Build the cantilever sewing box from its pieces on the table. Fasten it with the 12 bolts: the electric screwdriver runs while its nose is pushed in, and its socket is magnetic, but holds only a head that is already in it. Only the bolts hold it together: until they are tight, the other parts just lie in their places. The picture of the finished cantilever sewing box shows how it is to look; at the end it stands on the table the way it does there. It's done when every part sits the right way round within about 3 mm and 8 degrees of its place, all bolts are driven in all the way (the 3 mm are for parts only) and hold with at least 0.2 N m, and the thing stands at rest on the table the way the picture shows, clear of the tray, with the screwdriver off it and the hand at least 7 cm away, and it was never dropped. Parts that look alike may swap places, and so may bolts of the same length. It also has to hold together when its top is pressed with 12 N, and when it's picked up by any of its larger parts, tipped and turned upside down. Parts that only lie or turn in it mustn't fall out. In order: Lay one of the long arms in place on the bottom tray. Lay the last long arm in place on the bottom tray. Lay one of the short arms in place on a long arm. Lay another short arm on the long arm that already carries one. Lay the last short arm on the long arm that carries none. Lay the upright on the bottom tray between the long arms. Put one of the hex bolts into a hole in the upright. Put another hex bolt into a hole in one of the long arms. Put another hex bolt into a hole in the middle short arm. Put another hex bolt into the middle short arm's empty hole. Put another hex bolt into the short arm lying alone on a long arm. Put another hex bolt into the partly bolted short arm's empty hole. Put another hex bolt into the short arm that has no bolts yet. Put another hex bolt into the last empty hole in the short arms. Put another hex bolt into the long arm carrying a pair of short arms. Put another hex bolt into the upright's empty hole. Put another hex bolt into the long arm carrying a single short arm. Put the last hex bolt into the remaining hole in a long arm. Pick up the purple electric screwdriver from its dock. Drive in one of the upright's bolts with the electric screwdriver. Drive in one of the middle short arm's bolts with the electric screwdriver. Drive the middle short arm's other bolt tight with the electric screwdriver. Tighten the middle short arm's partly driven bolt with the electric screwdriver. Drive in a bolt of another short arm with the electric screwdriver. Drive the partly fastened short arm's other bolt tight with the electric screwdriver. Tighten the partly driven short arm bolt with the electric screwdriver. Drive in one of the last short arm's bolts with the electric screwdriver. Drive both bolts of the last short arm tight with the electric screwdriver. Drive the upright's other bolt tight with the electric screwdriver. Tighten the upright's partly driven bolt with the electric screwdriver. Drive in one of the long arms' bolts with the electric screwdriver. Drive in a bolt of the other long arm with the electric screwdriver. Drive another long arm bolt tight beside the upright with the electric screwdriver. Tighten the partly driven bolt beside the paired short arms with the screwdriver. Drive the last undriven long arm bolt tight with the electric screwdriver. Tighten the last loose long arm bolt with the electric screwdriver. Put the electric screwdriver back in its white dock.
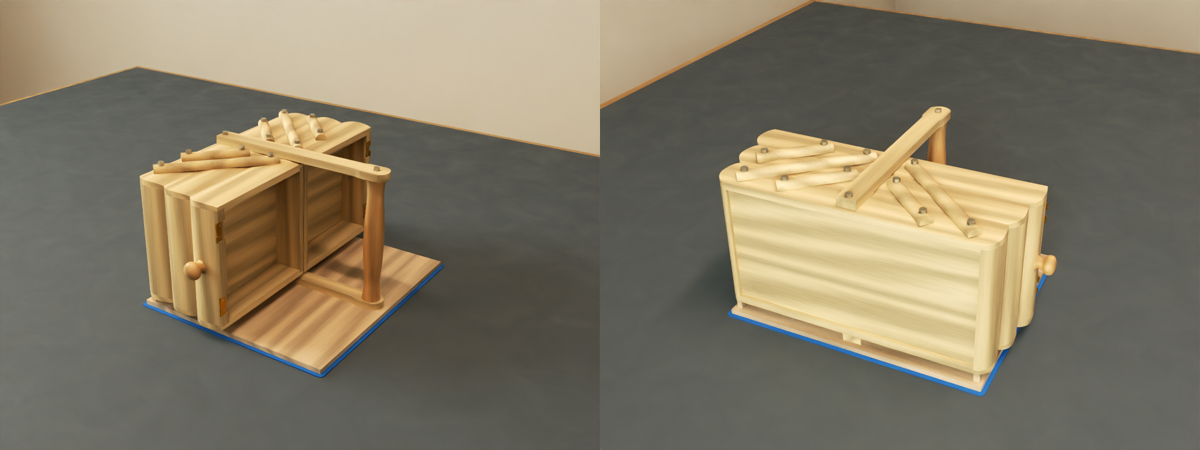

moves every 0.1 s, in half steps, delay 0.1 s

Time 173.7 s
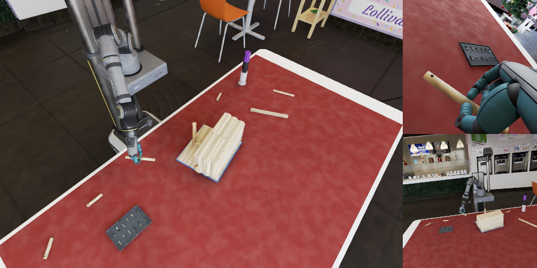C552 R445713386518598499493500400001t514529590i515549591m505537553e412628474

R599430550500484498500
R602434549500482498500
R603440551500482498500
R606442554500482498500
R608446554502482499500
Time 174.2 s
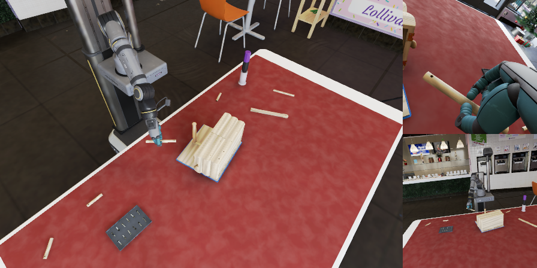C552 R468698398520598501506500400001t514529590i515549591m505537553e417619482

R609448553502482499500e522492513
R607452552500482498500
R604460554500482498500
R597474552500482498500
R584490545500482498500
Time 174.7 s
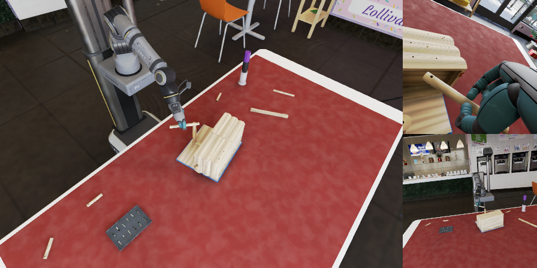C552 R493688410520598504520500402001t514529590i515549591m505537553e423617486

R559508530500486498500
R537518519
R517518508500496498500
hold
hold
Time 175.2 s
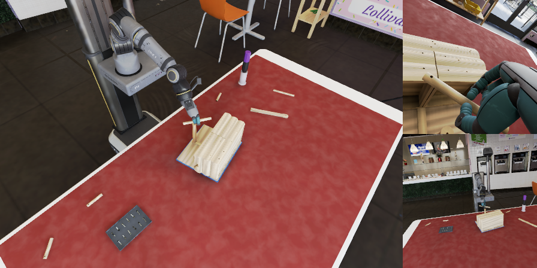C552 R503689416521598506528500404001t514529590i515549591m505537553e428619486

hold
hold
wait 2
B506506500
B517516500
B529527500
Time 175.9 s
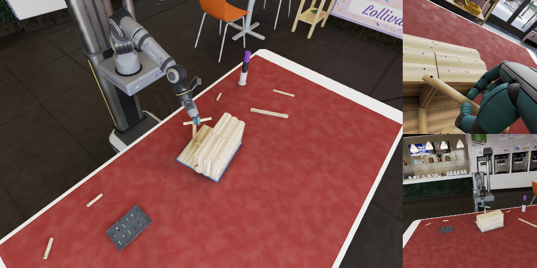C552 R505689416521597506528500404001t514529590i515549591m505537553e429619486

B537535500
B541539500
B540538500
B535532500
B525523500
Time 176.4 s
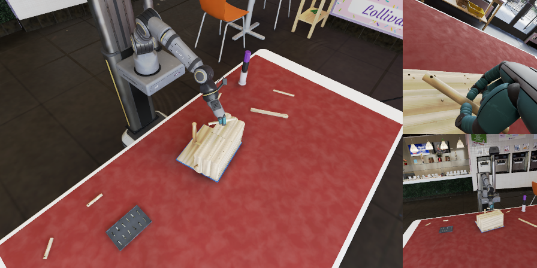C552 R532690416521598506528500404001t514529590i515549591m505537553e454619487

B513513500
hold
hold
hold
hold
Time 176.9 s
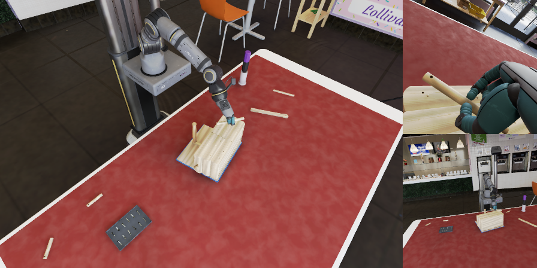C552 R539690416521598506528500404001t514529590i515549591m505537553e463619487

hold
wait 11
R500500500
R500514500500502500500
R500530498
R499542496500504500500
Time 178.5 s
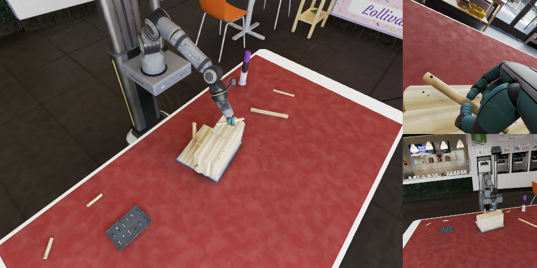C552 R539691416521598506528500404001t514529590i515549591m505537553e463619487

R499544496
R499538496
R498530500
R500518500
hold
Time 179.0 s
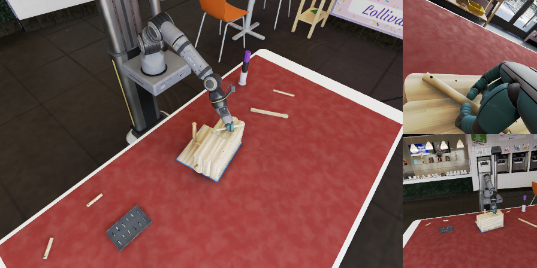C552 R539700416521598506526500404001t514529590i515549591m505537553e466622486

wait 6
R498502500
hold
R500502500t501505498
R500502502
hold
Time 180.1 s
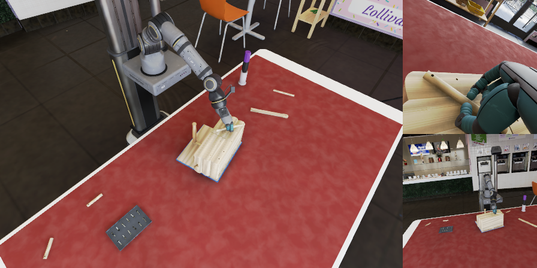C552 R539700416521598506526500404001t514530590i515549591m505537553e466622486

hold
hold
R502502500
R502502499
R503502497
hold
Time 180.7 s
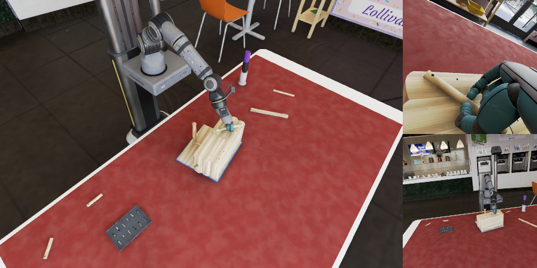C552 R539700416521598506526500404001t515530590i515550591m505537553e466622486

R502502500
R501502502
hold
hold
R502500500
R502502499
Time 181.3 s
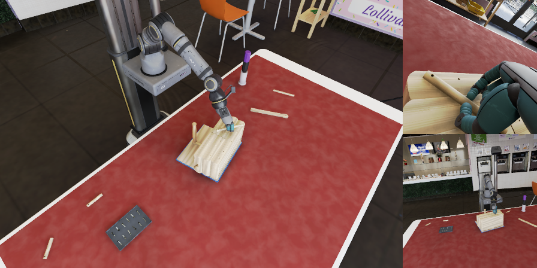C552 R539700416521598506526500404001t515529590i515549591m505537553e467622486

R503504497
hold
R504504499
R504504501
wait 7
Re540494532
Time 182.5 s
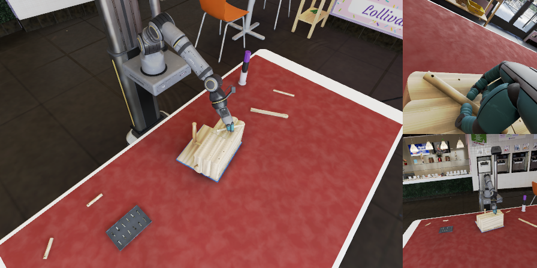C552 R539700416521598506526500404001t514529590i515549591m505537553e467623486

hold
hold
hold
hold
Rt501504499i500497499
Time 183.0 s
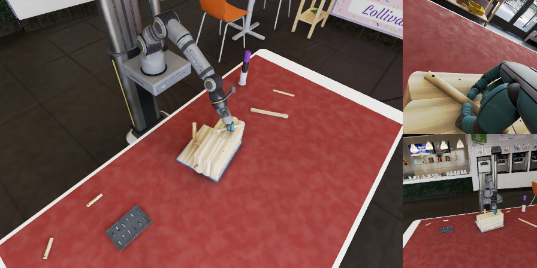C552 R539701416521598506526500404001t514529589i515549591m505537553e472622490

Rt500501500i500499500
Rt500499500i500501500
Rt500498500i500502500
Rt501497500i500503500
Rt500496501
Rt500496501i499503500
Rt500496501
Rt500496501
